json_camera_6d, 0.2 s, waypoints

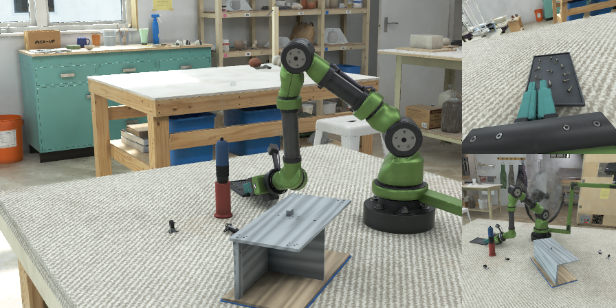R 54 95 1854, -47 16 87, 86 -13 49, 6. Camera 540, -2 -97 -23
{"arm": {"position": [0.054, 0.095, 1.854], "rotation": [-0.194, -0.978, 0.079, 0.860, -0.131, 0.494], "gripper": 0.006}}

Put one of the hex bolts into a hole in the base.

{"arm": {"position": [0.054, 0.095, 1.854], "rotation": [-0.196, -0.977, 0.082, 0.860, -0.131, 0.494], "gripper": 0.000}}
